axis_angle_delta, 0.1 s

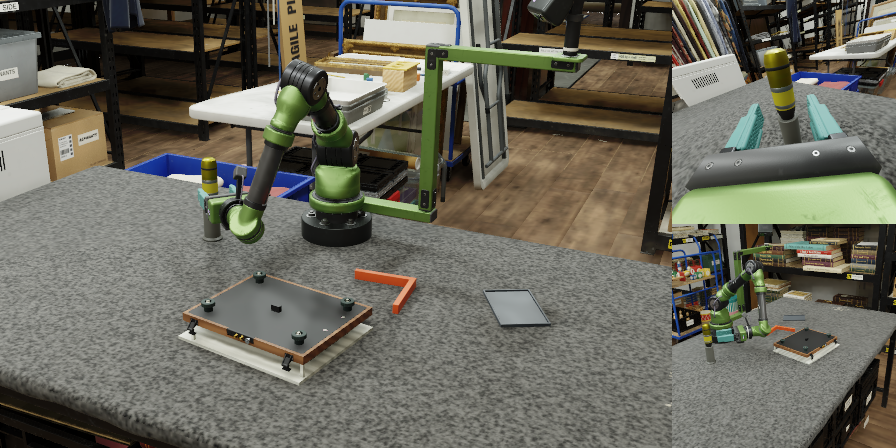R 195 -206 129, -64 -77 0, -77 64 0, 62. Camera 1615 794 731, -84 -41 -36, -44 90 1

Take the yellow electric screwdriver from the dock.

position: -0.4 -0.6 -0.2; rotation: 0.78 -0.59 0.21 0.2
